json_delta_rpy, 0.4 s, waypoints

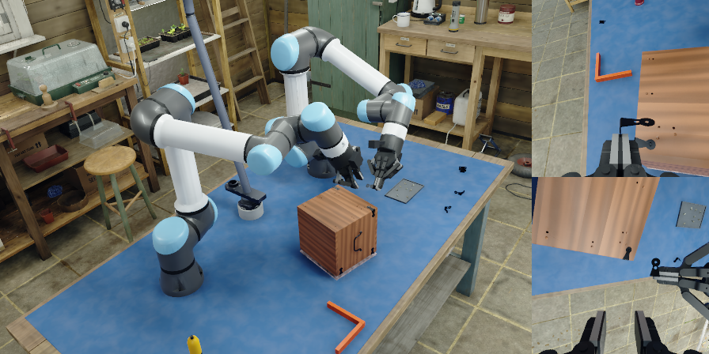R 518 -54 378, 13 45 -89, -7 89 44, 25. L 523 76 292, 11 -72 -69, -96 9 -25, 0. Camera 1166 -1089 1183, -59 60 -54, 75 65 -10

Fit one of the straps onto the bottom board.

{"right": {"position": {"x": -1.5, "y": 46.0, "z": -1.6}, "rotation": {"roll": 9.3, "pitch": -3.2, "yaw": 0.2}}, "left": {"position": {"x": 2.8, "y": -23.0, "z": 34.5}, "rotation": {"roll": -7.6, "pitch": 3.0, "yaw": 2.7}}}
